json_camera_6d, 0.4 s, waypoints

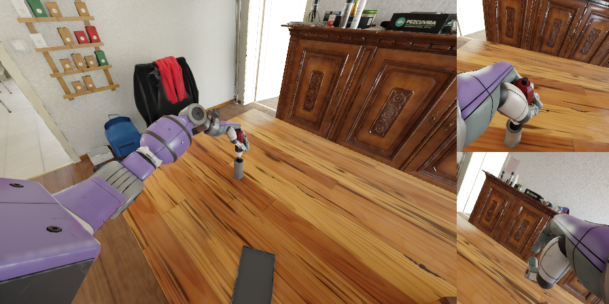R 538 137 251, 17 34 92, 46 -86 24, 1, tips 18 35 107, 18 59 108, 6 43 74, -10 40 66. L 62 -17 661, 60 78 18, -46 52 -72, 0, tips 14 -42 122, 23 -46 124, 6 -48 124, -10 -44 55. Base. Head 32 39. Camera 567, 0 -78 -63
{"right": {"position": [0.538, 0.137, 0.251], "rotation": [-0.873, -0.383, 0.302, 0.458, -0.857, 0.236], "gripper": 0.001, "thumb": [0.018, 0.035, 0.107], "index": [0.018, 0.059, 0.108], "middle": [0.006, 0.043, 0.074], "ring": [-0.010, 0.040, 0.066]}, "left": {"position": [0.062, -0.017, 0.661], "rotation": [0.656, -0.349, -0.669, -0.460, 0.518, -0.721], "gripper": 0.000, "thumb": [0.014, -0.042, 0.122], "index": [0.023, -0.046, 0.124], "middle": [0.006, -0.048, 0.124], "ring": [-0.010, -0.044, 0.055]}, "base": [0.000, 0.000, 0.000], "head": [0.565, 0.677]}

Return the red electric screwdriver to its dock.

{"right": {"position": [0.538, 0.137, 0.251], "rotation": [-0.873, -0.383, 0.302, 0.458, -0.857, 0.236], "gripper": 0.002, "thumb": [0.018, 0.035, 0.106], "index": [0.019, 0.060, 0.108], "middle": [0.006, 0.043, 0.074], "ring": [-0.010, 0.040, 0.066]}, "left": {"position": [0.062, -0.009, 0.667], "rotation": [0.658, -0.346, -0.669, -0.460, 0.519, -0.721], "gripper": 0.000, "thumb": [0.020, -0.070, 0.108], "index": [0.017, -0.028, 0.113], "middle": [0.005, -0.035, 0.115], "ring": [-0.010, -0.043, 0.056]}, "base": [0.000, 0.000, 0.000], "head": [0.564, 0.677]}
